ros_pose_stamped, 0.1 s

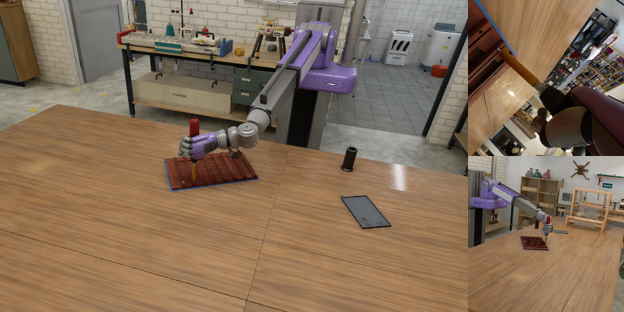R 776 -356 139, -27 -96 -9, 95 -25 -18, 0, tips 36 64 103, 19 32 73, 5 29 74, -8 26 68, -20 28 66. Base. Camera 1623 38 663, -83 -20 -52, -27 96 5
pose: {position: {x: 0.7758, y: -0.3563, z: 0.1389}, orientation: {x: 0.547, y: 0.497, z: -0.573, w: 0.355}}
gripper: {position: 0.0000}
thumb: {thumb_x: 0.0356, thumb_y: 0.0639, thumb_z: 0.1027}
index: {index_x: 0.0187, index_y: 0.0316, index_z: 0.0734}
middle: {middle_x: 0.0051, middle_y: 0.0289, middle_z: 0.0740}
ring: {ring_x: -0.0082, ring_y: 0.0261, ring_z: 0.0683}
little: {little_x: -0.0195, little_y: 0.0279, little_z: 0.0659}
base: {forward: 0.0000, left: 0.0000, turn_left: 0.000}

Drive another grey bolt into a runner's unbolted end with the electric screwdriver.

pose: {position: {x: 0.7754, y: -0.3566, z: 0.1378}, orientation: {x: 0.549, y: 0.498, z: -0.571, w: 0.354}}
thumb: {thumb_x: 0.0342, thumb_y: 0.0659, thumb_z: 0.1018}
index: {index_x: 0.0192, index_y: 0.0307, index_z: 0.0704}
middle: {middle_x: 0.0051, middle_y: 0.0289, middle_z: 0.0739}
ring: {ring_x: -0.0087, ring_y: 0.0260, ring_z: 0.0665}
little: {little_x: -0.0178, little_y: 0.0290, little_z: 0.0516}
base: {forward: -0.0001, left: 0.0002, turn_left: 0.000}
